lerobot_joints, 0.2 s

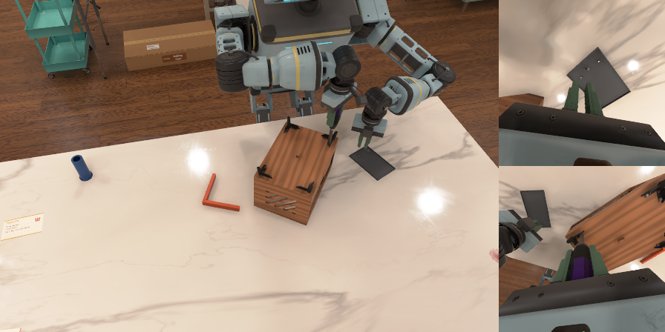R joints 131 13 -87 94 -75 94 47, 457 0 282, 0 1 -100, 56 -83 -1, 29. L joints 86 43 -72 123 69 -98 43, 400 171 73, 0 0 -100, 53 85 0, 12. Torso joints 401. Base. Camera 1256 -431 1082, -63 13 -76, 20 98 -1
{"right_j1.pos": 131.4, "right_j2.pos": 13.5, "right_j3.pos": -87.2, "right_j4.pos": 94.2, "right_j5.pos": -75.5, "right_j6.pos": 94.5, "right_j7.pos": 47.4, "right_grip.pos": 26, "left_j1.pos": 86.3, "left_j2.pos": 43.3, "left_j3.pos": -72.1, "left_j4.pos": 123.3, "left_j5.pos": 69.3, "left_j6.pos": -98.1, "left_j7.pos": 43.1, "left_grip.pos": 11, "t1.pos": 401.1, "forward.pos": 0.0, "left.pos": 0.0, "turn_left.pos": 0.0}

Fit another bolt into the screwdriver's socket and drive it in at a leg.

{"right_j1.pos": 131.1, "right_j2.pos": 13.5, "right_j3.pos": -87.5, "right_j4.pos": 94.3, "right_j5.pos": -75.8, "right_j6.pos": 94.1, "right_j7.pos": 47.5, "right_grip.pos": 0, "left_j1.pos": 86.4, "left_j2.pos": 43.3, "left_j3.pos": -72.1, "left_j4.pos": 123.2, "left_j5.pos": 69.3, "left_j6.pos": -98.1, "left_j7.pos": 43.0, "left_grip.pos": 11, "t1.pos": 400.9, "forward.pos": 0.1, "left.pos": 0.0, "turn_left.pos": 0.0}
